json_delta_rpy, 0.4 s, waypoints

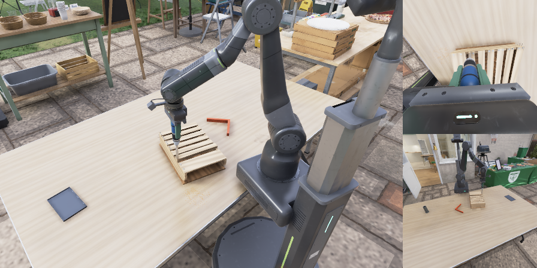R 319 327 989, 0 1 -100, 100 -2 0, 32. Base. Camera -498 633 1645, 71 -36 -61, -46 -89 0

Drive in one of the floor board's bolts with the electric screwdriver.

{"arm": {"position": {"x": 0.6, "y": 0.2, "z": 3.7}, "rotation": {"roll": -0.1, "pitch": 0.1, "yaw": 0.0}, "grip": 0.00}}
